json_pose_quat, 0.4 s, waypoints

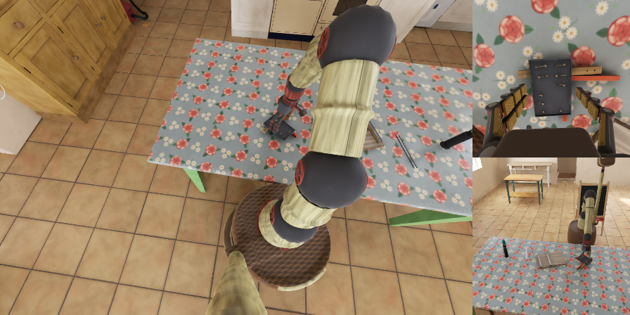R 482 -221 814, -2 4 -100, 43 -90 -4, 107. Base. Camera 33 170 1623, 38 -13 -91, -31 -95 0
{"arm": {"position": [0.482, -0.221, 0.814], "rotation": [0.021, -0.975, -0.222, 0.003], "gripper": 0.107}, "base": [0.000, 0.000, 0.000]}

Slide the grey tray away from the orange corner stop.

{"arm": {"position": [0.482, -0.221, 0.797], "rotation": [0.020, -0.974, -0.226, 0.002]}}
